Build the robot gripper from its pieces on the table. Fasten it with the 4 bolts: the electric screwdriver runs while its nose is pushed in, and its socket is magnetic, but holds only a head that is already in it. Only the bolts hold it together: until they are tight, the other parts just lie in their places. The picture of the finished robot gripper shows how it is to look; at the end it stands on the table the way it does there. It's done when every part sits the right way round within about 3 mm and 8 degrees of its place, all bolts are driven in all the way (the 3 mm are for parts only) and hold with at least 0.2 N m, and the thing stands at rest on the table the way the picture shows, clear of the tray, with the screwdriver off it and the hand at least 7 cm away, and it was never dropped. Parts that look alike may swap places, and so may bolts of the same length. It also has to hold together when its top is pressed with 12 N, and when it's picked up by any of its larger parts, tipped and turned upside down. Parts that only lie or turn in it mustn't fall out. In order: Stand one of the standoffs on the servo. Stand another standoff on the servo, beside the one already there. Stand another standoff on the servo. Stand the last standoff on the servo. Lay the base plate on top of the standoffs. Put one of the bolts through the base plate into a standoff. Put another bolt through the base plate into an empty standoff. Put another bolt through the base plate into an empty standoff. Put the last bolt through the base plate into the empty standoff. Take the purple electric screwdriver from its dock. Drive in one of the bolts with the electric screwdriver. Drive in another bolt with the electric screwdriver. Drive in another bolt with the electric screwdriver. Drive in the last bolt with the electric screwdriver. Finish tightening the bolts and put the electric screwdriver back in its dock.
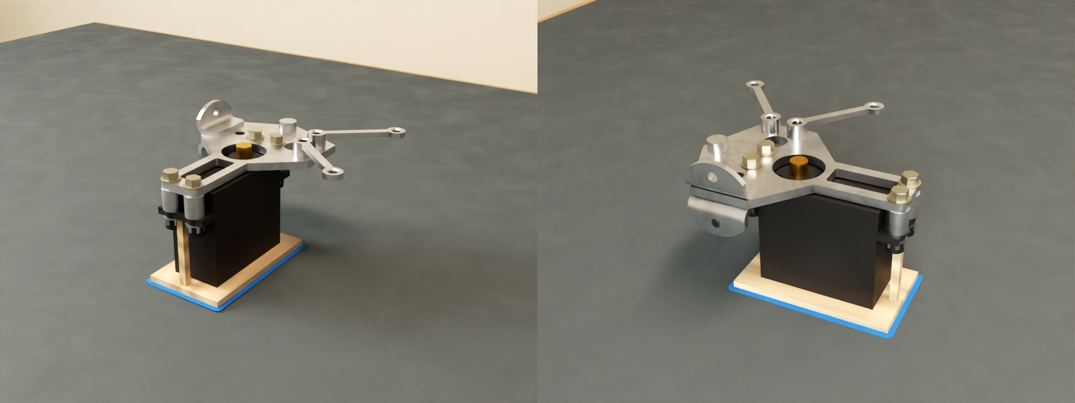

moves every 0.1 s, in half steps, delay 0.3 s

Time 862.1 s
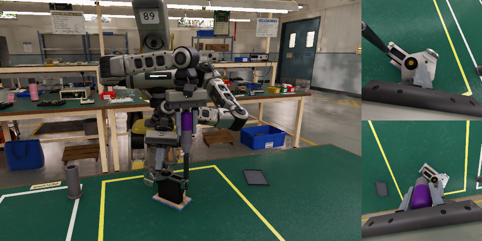C516 R503558416501600499404500472036e442512454 L480594426490580441401500517000e554564477

hold
hold
hold
hold
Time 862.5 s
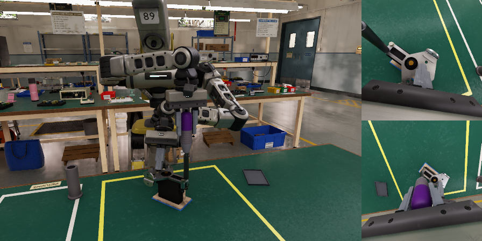C516 R503558416501600499404500472036e442512454 L480594426490580441401500517000e554564477

hold
hold
hold
hold
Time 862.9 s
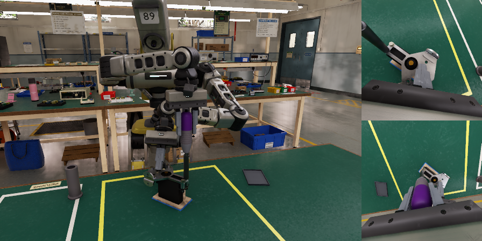C516 R503558416501600499404500472036e442512454 L480594426490580441401500517000e554564477

hold
hold
hold
hold
